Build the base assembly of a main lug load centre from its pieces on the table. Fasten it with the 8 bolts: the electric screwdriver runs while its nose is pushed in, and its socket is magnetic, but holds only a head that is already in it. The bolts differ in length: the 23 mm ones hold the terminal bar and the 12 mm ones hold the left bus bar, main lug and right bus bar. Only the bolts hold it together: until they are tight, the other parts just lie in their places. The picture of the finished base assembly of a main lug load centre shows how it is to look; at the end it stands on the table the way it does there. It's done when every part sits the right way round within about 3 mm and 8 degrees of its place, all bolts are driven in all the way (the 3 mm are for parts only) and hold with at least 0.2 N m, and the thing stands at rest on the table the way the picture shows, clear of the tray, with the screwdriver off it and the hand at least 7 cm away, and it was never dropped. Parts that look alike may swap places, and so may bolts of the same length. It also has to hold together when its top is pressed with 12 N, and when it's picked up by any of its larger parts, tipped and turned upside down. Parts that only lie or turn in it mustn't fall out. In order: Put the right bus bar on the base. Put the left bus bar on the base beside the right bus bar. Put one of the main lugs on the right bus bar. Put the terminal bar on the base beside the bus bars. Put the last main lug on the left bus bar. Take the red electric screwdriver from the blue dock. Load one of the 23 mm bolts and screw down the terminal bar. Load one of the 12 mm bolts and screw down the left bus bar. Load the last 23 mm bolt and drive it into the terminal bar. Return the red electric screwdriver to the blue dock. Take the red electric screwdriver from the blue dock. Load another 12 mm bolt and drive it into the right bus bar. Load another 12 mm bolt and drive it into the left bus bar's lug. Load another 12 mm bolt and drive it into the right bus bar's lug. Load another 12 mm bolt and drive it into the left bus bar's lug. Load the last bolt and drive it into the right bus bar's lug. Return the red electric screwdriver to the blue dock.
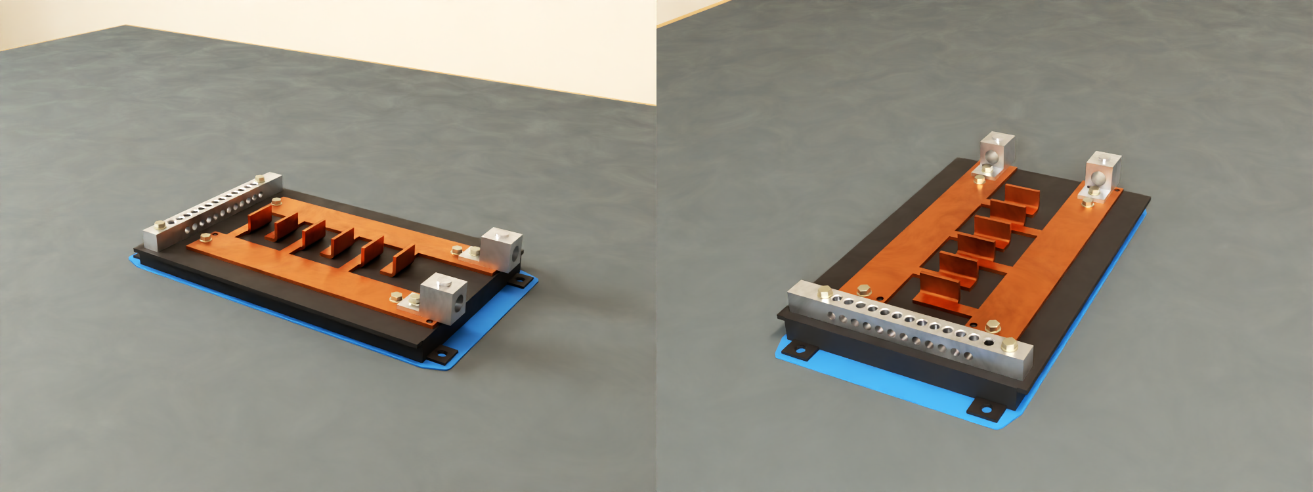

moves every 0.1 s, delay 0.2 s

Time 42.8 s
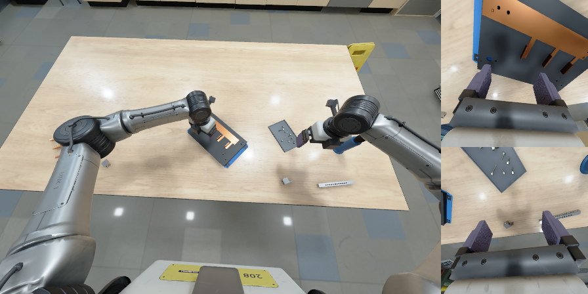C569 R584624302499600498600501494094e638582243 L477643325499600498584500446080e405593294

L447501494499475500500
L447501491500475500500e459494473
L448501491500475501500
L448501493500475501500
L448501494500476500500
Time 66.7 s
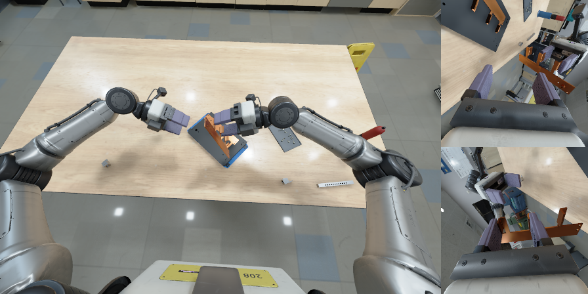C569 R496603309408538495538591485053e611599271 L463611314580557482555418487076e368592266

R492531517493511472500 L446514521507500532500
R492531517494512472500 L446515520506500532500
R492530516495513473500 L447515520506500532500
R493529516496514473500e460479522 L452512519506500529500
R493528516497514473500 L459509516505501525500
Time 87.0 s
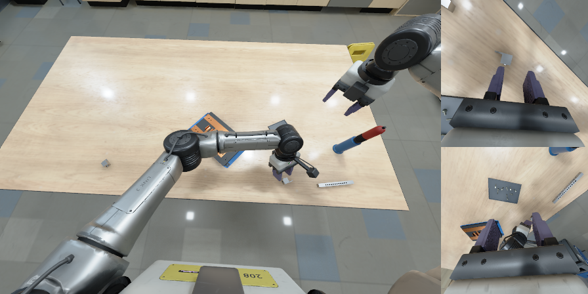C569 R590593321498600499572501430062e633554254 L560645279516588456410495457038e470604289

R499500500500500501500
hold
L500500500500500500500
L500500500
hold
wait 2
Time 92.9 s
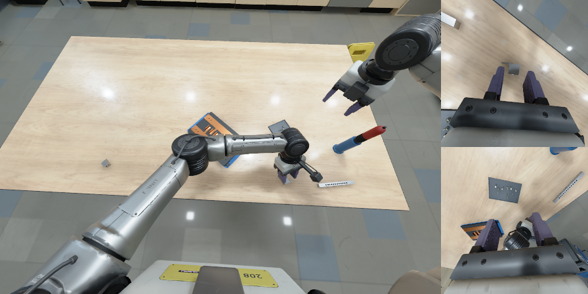C569 R590593321497600499572501430062e633554254 L566648277517588455406501466038e476605286

L500511500
L500507500
L500505501
hold
L500501500
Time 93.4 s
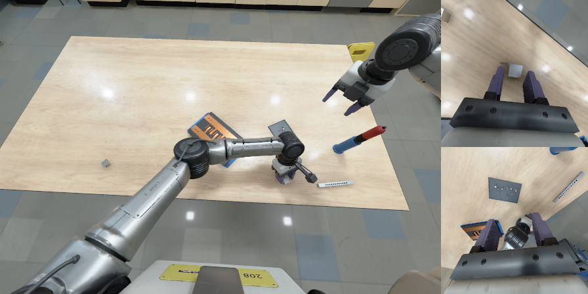C569 R590593321497600499572501430062e633554254 L566654277517588455406501466038e477608284

hold
L500500500500500500462
L500500500
hold
hold
hold
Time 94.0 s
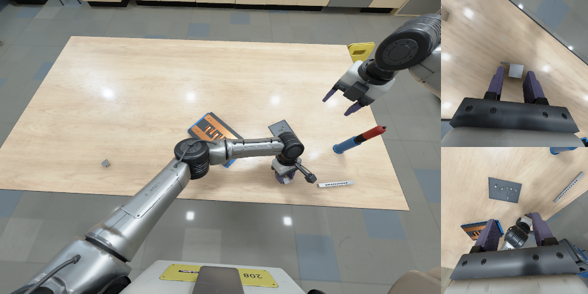C569 R590594321497600499572501430062e633554254 L566655277517588455406501466033e477608284

hold
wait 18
L500496500
L499492500
R500505501 L498485501
R500511501 L496480503501501499500
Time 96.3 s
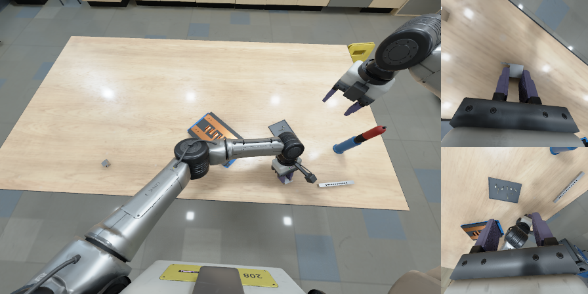C569 R590594321497600499572501430062e633554254 L566655277518588455406501466021e477608284

R500521500 L490479509505503496500
R500529500 L483482515508505493500
R499540500 L474487524512507490500e463491518
R499545500 L467492530515509488500
R499542500 L464496533518510487500
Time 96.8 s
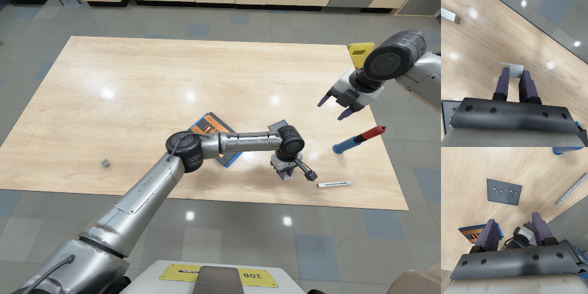C569 R590602321497600499572501430062e634558254 L562645280521589460405509470021e470604289

R500535500 L463498533520510487500
R500525500 L461497534521510488500
R500515499 L460496536521511489500
R500507500 L460496537522511490500
R500502500 L461497537523510491500
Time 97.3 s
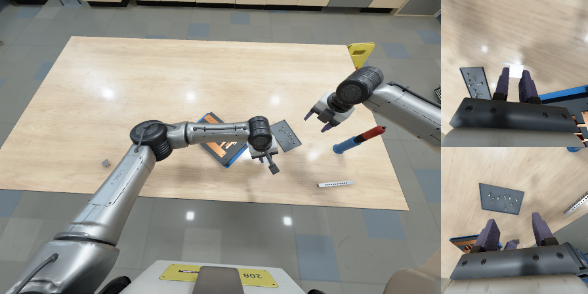C569 R589622321497600499572501430062e634566255 L543642297537592486407537495021e444601296

L461497536523510493500e452491497
L460496536524510494500
L459495536524509495500
L458496536524508496500
L458497536525508497500
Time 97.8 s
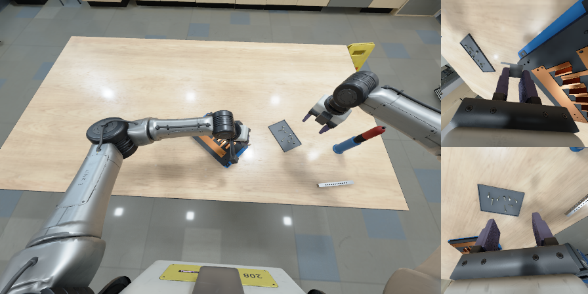C569 R589624321497600499572501430062e634566255 L522640316551584516416545531021e417598296

L458497536526507498500
L459497535526507499500
L459497536525506500500
L460497535524505502500
L463499532523504502500
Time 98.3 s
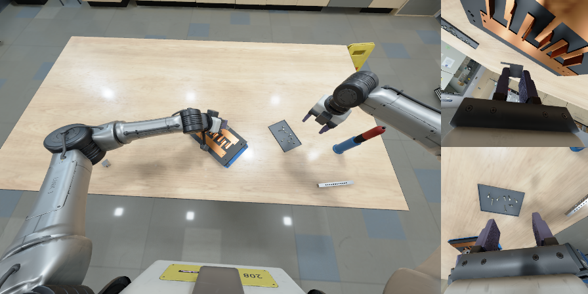C569 R589624321497600499572501430062e634566255 L500638335559568544425527560021e396595288

L471505524519502502500
L480510517513501501500
L490514510508500501500
L495515505
L499512501501500500500
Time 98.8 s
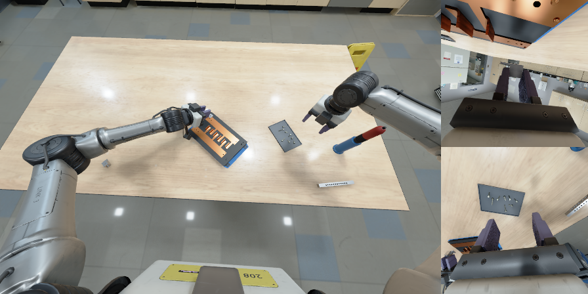C569 R589624321497600499572501430062e634566255 L483639349561551561429502570021e386597281

L499508501
L500504500
hold
hold
L500500500
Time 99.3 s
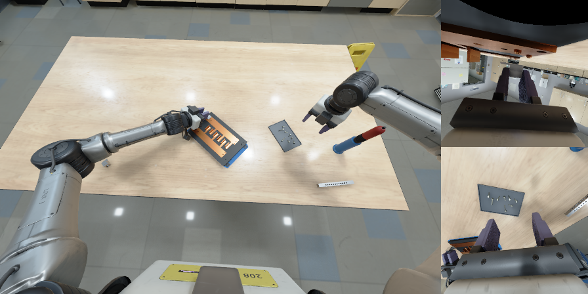C569 R589624321497600499572501430062e634566255 L481645351561548563429498570021e387601280

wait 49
L500501500
hold
L500502500499500501500
L500503501
L500502501499500501500
L500502500
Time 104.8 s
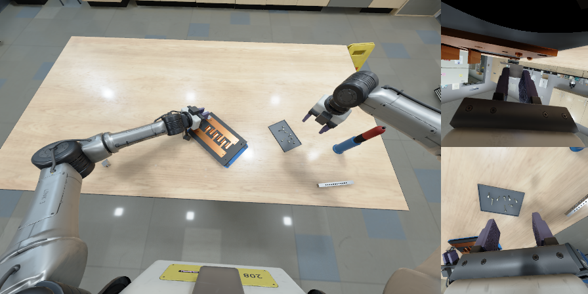C569 R589624321497600499572501430062e634566255 L481646351561548563429498570021e387601280

L499502500
L499503499
hold
hold
L500500500
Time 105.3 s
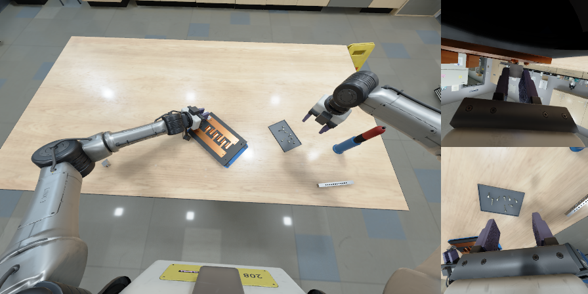C569 R589624321497600499572501430062e634566255 L481647351560550562429498570021e387601280

hold
L501501500
hold
hold
L500500501
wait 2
L499500500
L499501499
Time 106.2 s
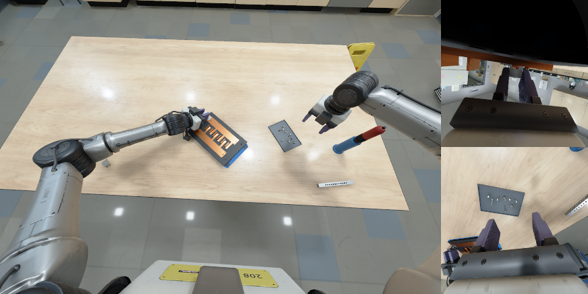C569 R589624321497600499572501430062e634566255 L481648351560550562429498570021e388601280

hold
L500501500
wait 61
L501501500499500501515
L501501500499500501509
hold
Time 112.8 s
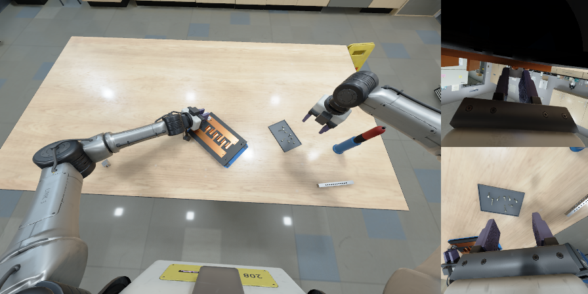C569 R589624321497600499572501430062e634566255 L481648351560550562429498570021e387602280

hold
hold
L500500500
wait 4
L500497500
L500491500
